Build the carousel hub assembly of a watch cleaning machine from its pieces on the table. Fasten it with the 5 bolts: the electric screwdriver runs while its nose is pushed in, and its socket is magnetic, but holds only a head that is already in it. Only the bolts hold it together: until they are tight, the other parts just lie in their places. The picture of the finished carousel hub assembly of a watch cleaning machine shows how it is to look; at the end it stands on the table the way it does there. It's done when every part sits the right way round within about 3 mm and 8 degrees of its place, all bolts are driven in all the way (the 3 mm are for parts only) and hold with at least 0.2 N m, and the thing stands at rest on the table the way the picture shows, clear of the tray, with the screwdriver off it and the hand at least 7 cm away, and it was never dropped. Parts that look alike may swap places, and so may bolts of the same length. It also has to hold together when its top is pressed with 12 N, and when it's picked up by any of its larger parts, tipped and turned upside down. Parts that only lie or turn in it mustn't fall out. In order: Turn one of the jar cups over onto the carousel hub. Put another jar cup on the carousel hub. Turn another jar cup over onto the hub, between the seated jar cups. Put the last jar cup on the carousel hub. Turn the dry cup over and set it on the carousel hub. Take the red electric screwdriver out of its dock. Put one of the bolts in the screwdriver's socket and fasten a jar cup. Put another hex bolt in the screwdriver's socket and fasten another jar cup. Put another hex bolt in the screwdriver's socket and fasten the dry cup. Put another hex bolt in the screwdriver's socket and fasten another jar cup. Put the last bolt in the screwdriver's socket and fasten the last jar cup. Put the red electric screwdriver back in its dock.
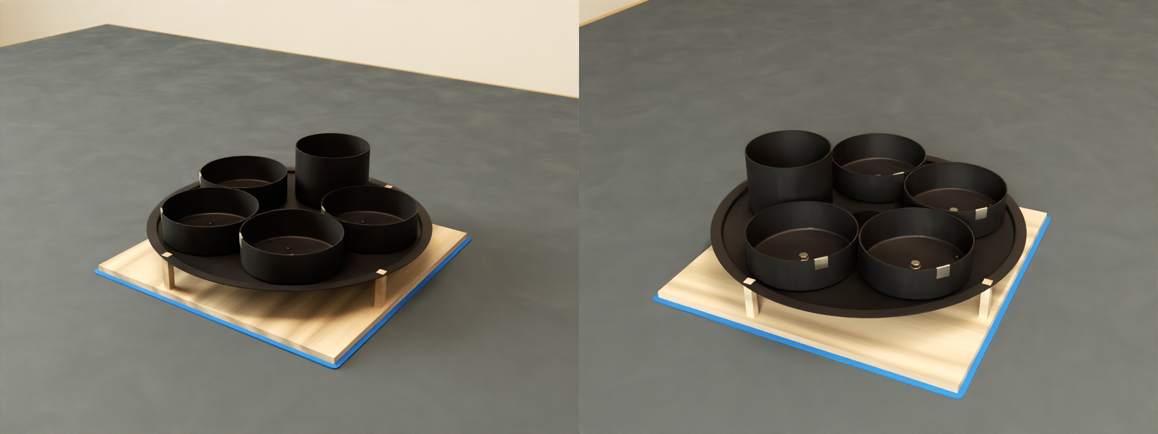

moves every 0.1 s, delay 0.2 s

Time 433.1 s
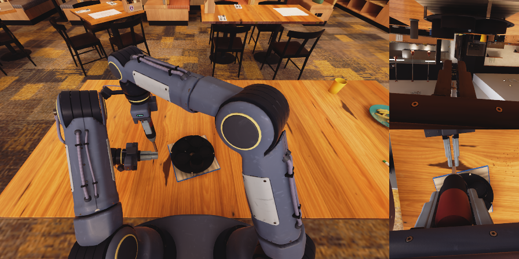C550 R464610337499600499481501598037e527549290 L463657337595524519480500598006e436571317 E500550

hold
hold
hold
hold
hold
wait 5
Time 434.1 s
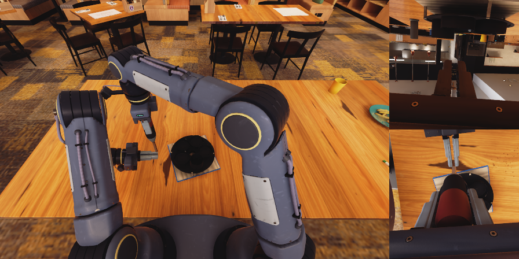C550 R464610337499600499481501598037e527549290 L463657337595524519480500598006e436571317 E500550

hold
hold
hold
hold
hold
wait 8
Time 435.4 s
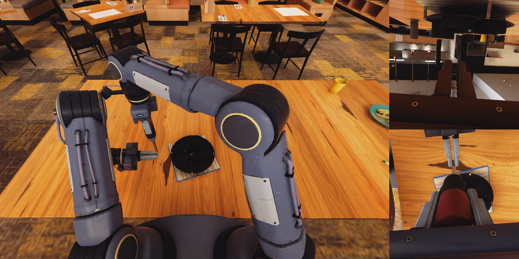C550 R464610337499600499481501598037e527549290 L463657337595524519480500598006e436571317 E500550

hold
hold
hold
hold
hold
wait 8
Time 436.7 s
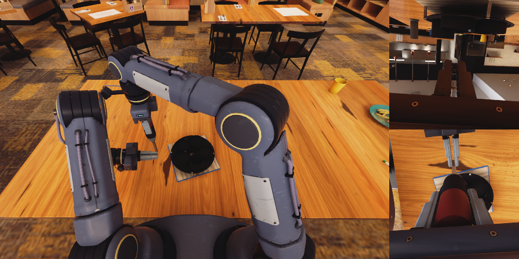C550 R464610337499600499481501598037e527549290 L463657337595524519480500598006e436571317 E500550

hold
hold
hold
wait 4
R505498499 L500499499
R510499500 L498498499
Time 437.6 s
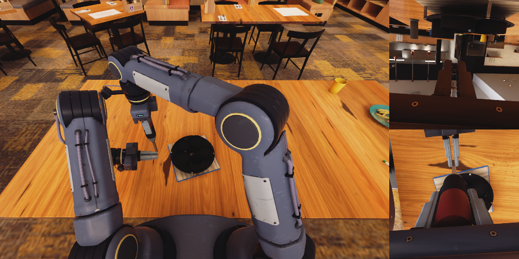C550 R464610337499600499481501598037e527549290 L463657337595524519480500598006e436571317 E500550

R519501503 L496498499e501502502
R527503505 L494499498
R535504506 L490500497500498502500
R541505507 L484500497499496504503
R539508506 L476502495498492507500
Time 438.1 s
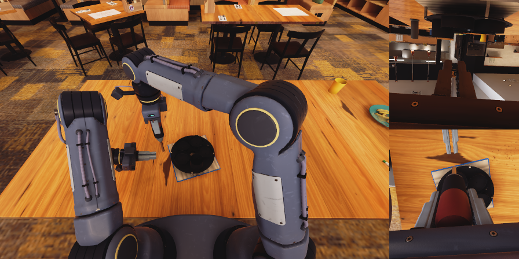C550 R475613339499600499481501598037e535546290 L460657336595525520479500598006e436571317 E500550

R532511504 L469504494496488511500
R521516501 L462506492494483516500e500483486
R514521500 L456508491491479520500
R507523499 L450510489489476522500
R503521500e495502504 L447510489487475521500e511481486
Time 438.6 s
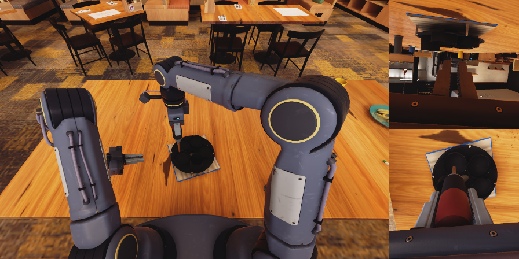C550 R489621342499600499481501598037e544543289 L442659333579548539455502589009e434563310 E500550

R501515499 L447509489484475520500
R501509499 L447508489482474520500
R501503499 L447508487481474518500e525496502
L447508485479474516500
L446508484477474514500
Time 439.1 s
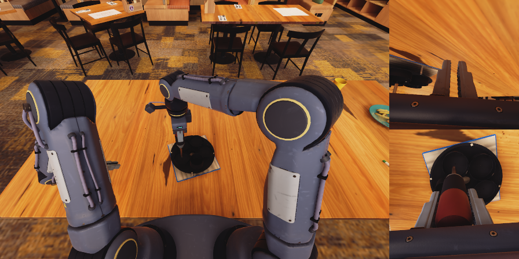C550 R490629342499600499481501598037e543544291 L414664327535582545419502559009e442556306 E500550

L446508482476474512500e521525525
L451508482477476510500
L456509484478478508500
L465512487482482505500
L473515489487486503500e494535522
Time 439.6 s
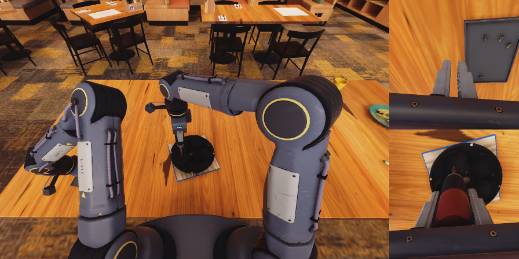C550 R489629342499600499482501598037e543544291 L387669318504599515401501517009e450569318 E500550

L482515492491491502500
L490514495495495502500
L497511497498498501500
L500507498
L501504499
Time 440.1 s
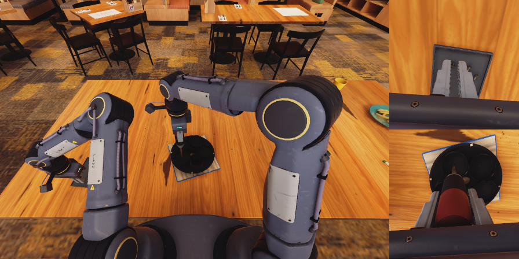C550 R489629342499600499482501598037e543544291 L379677314500600500400500501009e447581325 E500550

hold
hold
hold
hold
hold
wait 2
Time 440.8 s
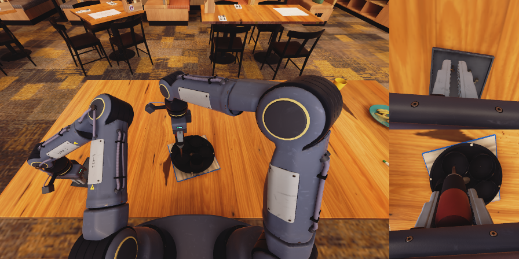C550 R489629342499600499482501598037e543544291 L379678314500600500400500502009e446582325 E500550

hold
hold
hold
hold
hold
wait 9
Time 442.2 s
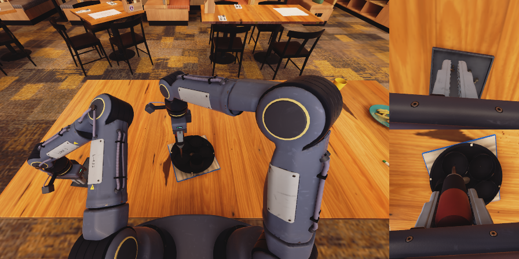C550 R489629342499600499482501598037e543544291 L379678314500600500400500502009e446582325 E500550

hold
hold
hold
hold
hold
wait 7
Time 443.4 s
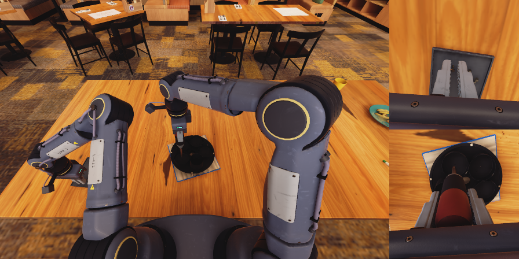C550 R489629342499600499482501598037e543544291 L379678314500600500400500502009e446582325 E500550

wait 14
R501500499 L501500500
R500504500 L501503501
R500508501 L501506501
R501512501 L502509501
R502513500 L502510501
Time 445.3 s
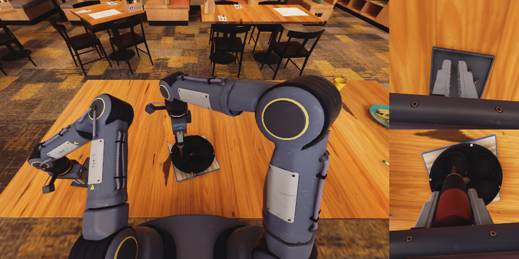C550 R489631343499600499482501598037e542545292 L379679315500600500400500502009e446583325 E500550

R501510499 L501509500
R501506499 L500505499
R500502499 L500502499
R501500499
L501500499
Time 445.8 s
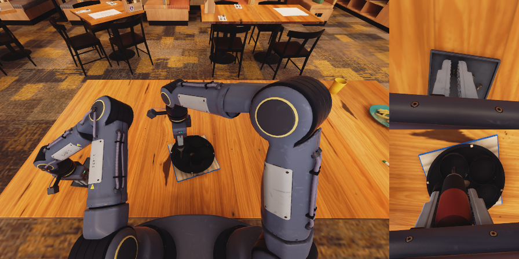C550 R489637343499600499482501598037e541546293 L379684315500600500400500502009e445585326 E500550

L501500499500500500491
hold
hold
hold
hold
hold
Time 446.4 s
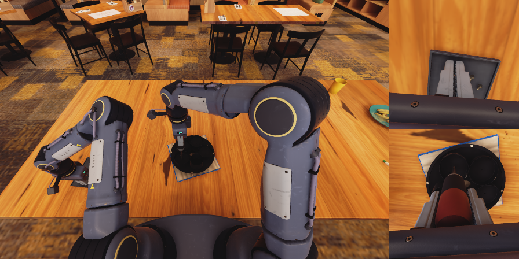C550 R489637343499600499482501598037e541546293 L379684315500600500400500502002e445585326 E500550

hold
hold
hold
hold
hold
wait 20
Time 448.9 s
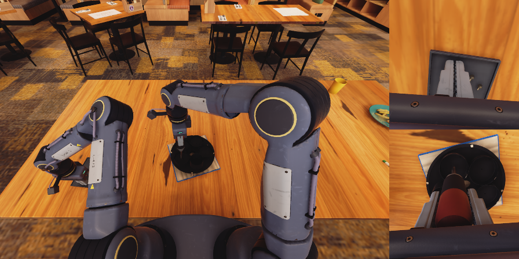C550 R489637343499600499482501598037e541546293 L379684315500600500400500502002e445585326 E500550

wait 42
R501499499
R501501499 L501498499
R501503498 L501495499
R501503498 L501491499
R501503498 L501488499
L502486499501500500500e506494498
L505484501503502500500
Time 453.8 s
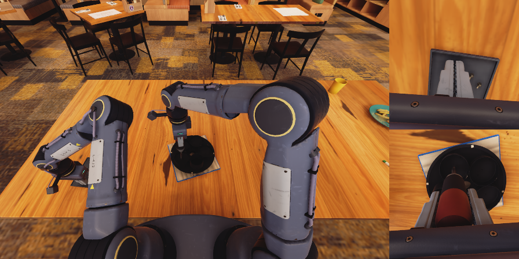C550 R489638343499600499482501598037e541546294 L379682315500600500400500502002e445583325 E500550

L512483504506506499500
R501502498 L520485506509510498500
R502502499 L528487509514515497500
L537488512518519495500e500466478
R501502500 L545488515521522493500
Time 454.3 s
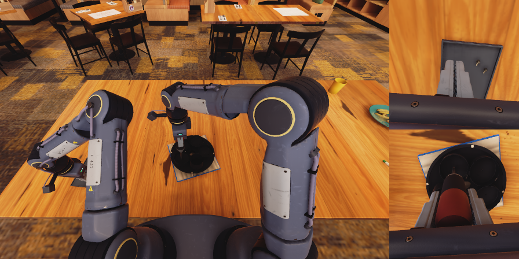C550 R489638343499600500482500598037e541546294 L385674317502599510401501512002e448572320 E500550

R500502499 L550488517522524491500e489470475
R500502498 L555487516523525488500
L555488514522525486500e480487484
L555487514521525484500
R501502499 L556487512519526482500
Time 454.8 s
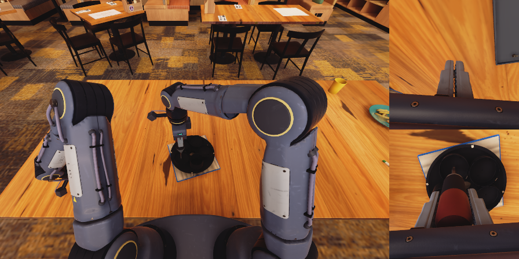C550 R489639343500600500482500598037e540547294 L410668326527587542415502552002e442558307 E500550

L555487509517526481500e482510506
L555487507515525480500
L555487507513525478500
L553487506511524478500e494522517
L549488506509521480500
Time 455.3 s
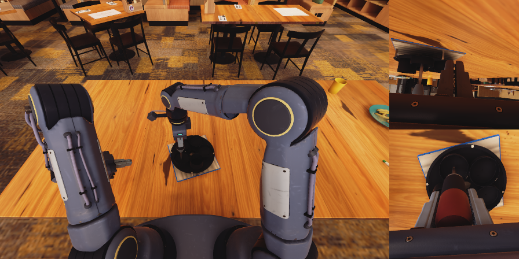C550 R489639343500600499482500598037e540547294 L441661333575552540452502588002e434562309 E500550

R502502499 L542490504506517484500
L532492503504512488500
L524495502502508492500
R501502498 L515498501501504496500
L509498501e506502504
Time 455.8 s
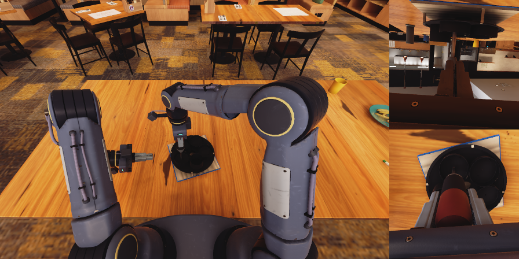C550 R489639343499600499482501598037e541547294 L460656335594526522478500597002e435570316 E500550

hold
R501503499
hold
hold
hold
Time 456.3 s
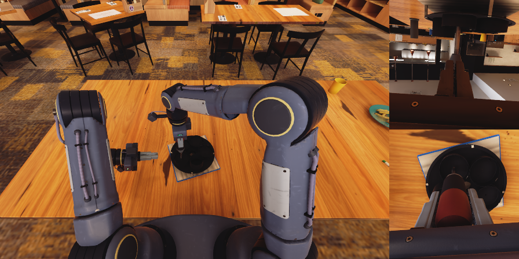C550 R489639343499600500482500598037e540547294 L463656336595524520480500598002e436570317 E500550

hold
hold
hold
hold
hold
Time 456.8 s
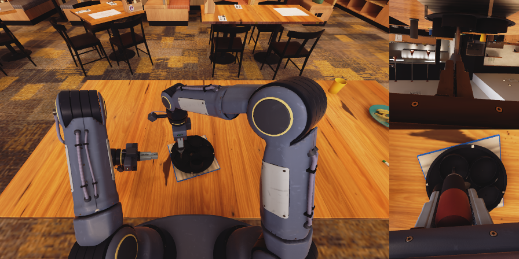C550 R489639343499600499481500598037e540547294 L463656336595524520480500598002e436570317 E500550

hold
hold
hold
hold
hold
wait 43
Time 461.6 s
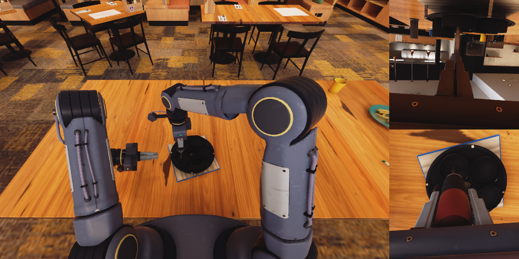C550 R489639343499600499482500598037e540547294 L463656336595524520480500598002e436570317 E500550

hold
hold
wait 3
R501501498
R501499498
R501495498
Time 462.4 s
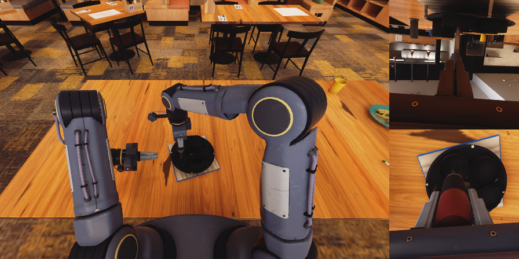C550 R489639343499600500482500598037e540547294 L463656336595524520480500598002e436570316 E500550

R501490499
R501480499
R501470499
R499464498
R497460497 L501500499
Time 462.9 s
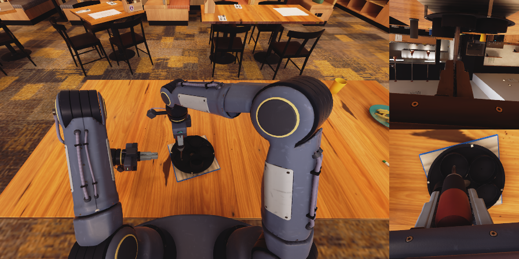C550 R489632343499600499482501598037e542545292 L463656336595524520480500598002e436570316 E500550

R491459496
R485463495
R476471493
R467475492
R463481491
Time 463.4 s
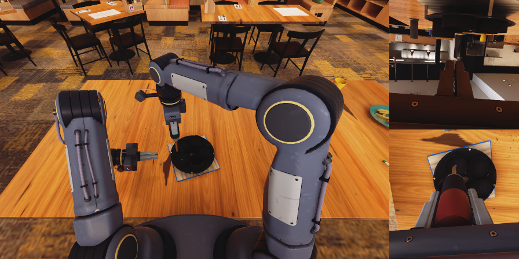C550 R483613341499600499481501598037e540544289 L463656336595524520480500598002e436570316 E500550

R463486491
R470493492
R477495493
R487497496
R494498497
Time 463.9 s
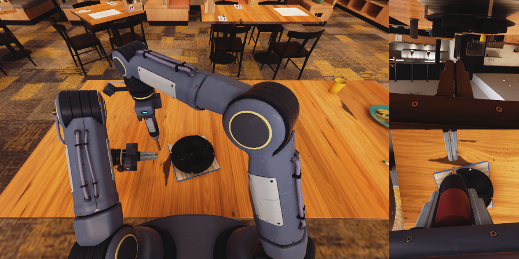C550 R465608337500600499481501598037e528548290 L464656336595524520480500598002e436570316 E500550

hold
hold
hold
R501498499
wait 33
R501499499
R502501499
R503505498
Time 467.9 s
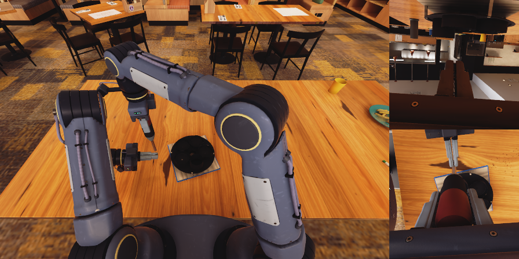C550 R463608336499600499481501598037e527549290 L464656336595524520480500598002e436570316 E500550

R504509498
R504511498
R503510498
R501506498 L501498499
R500503499
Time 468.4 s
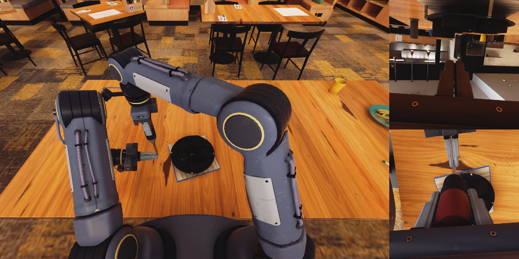C550 R464613336499600499481501598037e528548290 L464656336595524520480500598002e436570316 E500550

R501503499 L501499499
R501503499
R501504499
R501505499
R501505499
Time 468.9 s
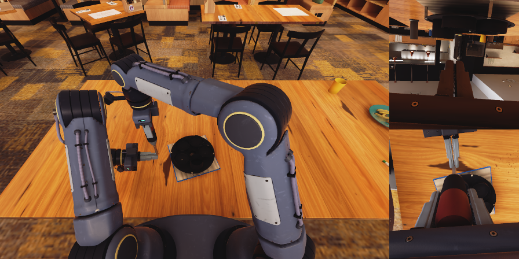C550 R464615336499600499481501598037e528549290 L464657336595525520480500598002e436570316 E500550

hold
R502503499
hold
hold
hold
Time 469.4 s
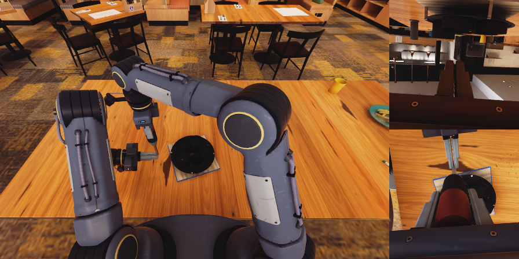C550 R464616336499600499481501598037e528549291 L464657336595525519480500598001e437570316 E500550

hold
R500500499
R500499499
R500498499
R501498498
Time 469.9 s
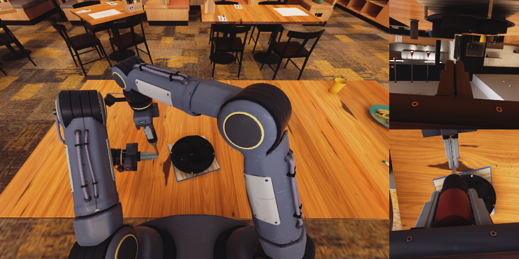C550 R464616336500600499481501598037e528549291 L464657336595525520480500598001e436570316 E500550

R501498498
hold
hold
hold
hold
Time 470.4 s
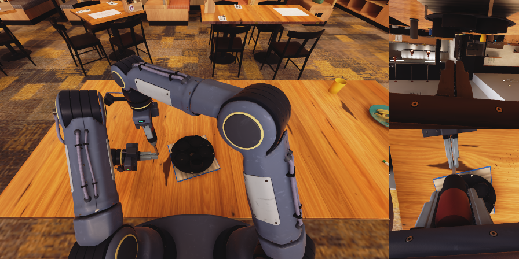C550 R464615336500600499481501598037e528549290 L464656336595524520480500598001e436570316 E500550

hold
hold
hold
hold
hold
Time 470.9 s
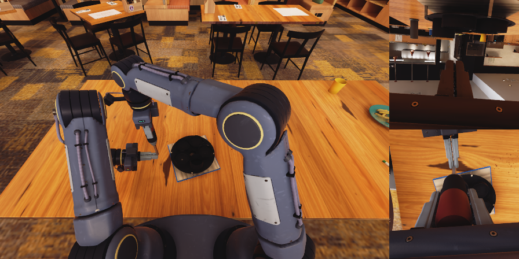C550 R464615336500600499481501598037e528549290 L464656336595524520480500598001e436570316 E500550

hold
hold
hold
L501499499500501500509
hold
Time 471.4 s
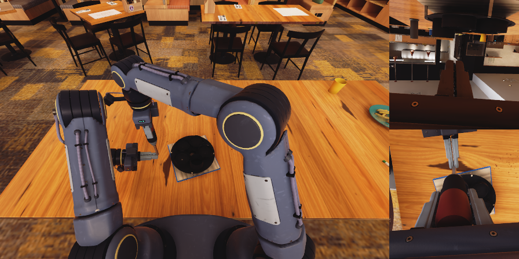C550 R464615336500600499481501598037e528549290 L464656336595524520480500598001e436570316 E500550

hold
hold
hold
L501499499500499500509
hold
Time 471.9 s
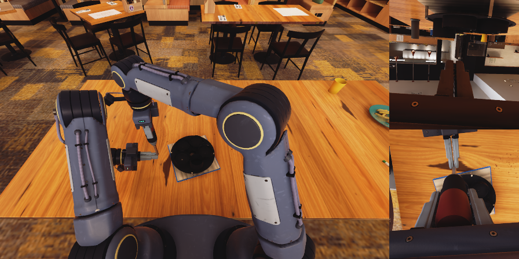C550 R464615336500600499481501598037e528549290 L464656336595524519481500598002e436570316 E500550

hold
hold
hold
hold
hold
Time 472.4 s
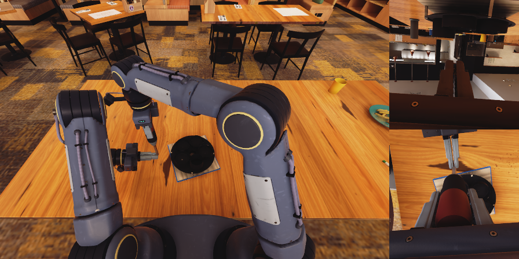C550 R464615336500600499481501598037e528549290 L464656336595524519480500598002e436570316 E500550

hold
hold
hold
hold
R501496499
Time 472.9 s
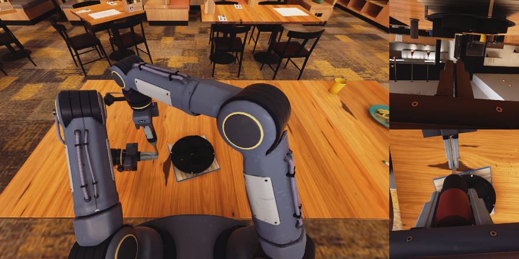C550 R464615336499600499481501598037e528549290 L464656336595524519480500598002e436570316 E500550

R501493499
R501489499
R501485499 L500500499500500500509
R501482499
R501482499
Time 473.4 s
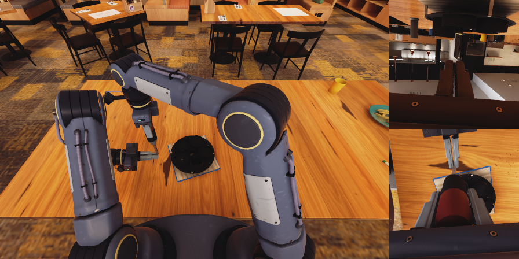C550 R464613336499600499481501598037e528548290 L464656336595524519480500598001e436570316 E500550

R501499499 L501499499500500500497
hold
hold
L501499499500500500509
hold
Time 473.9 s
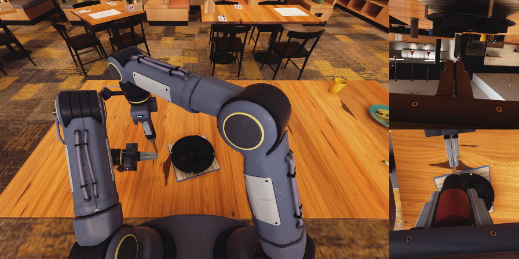C550 R464611336499600499481501598037e528548290 L463656336595524519480501598000e436570316 E500550

hold
hold
hold
L501499499500500500508
hold
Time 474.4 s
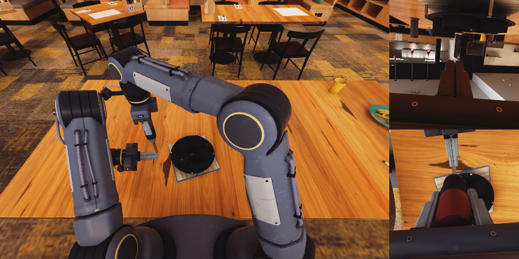C550 R464611336499600499481501598037e528548290 L463656336595524519480501598001e436570316 E500550

hold
R502497498
R503496497
hold
hold
hold
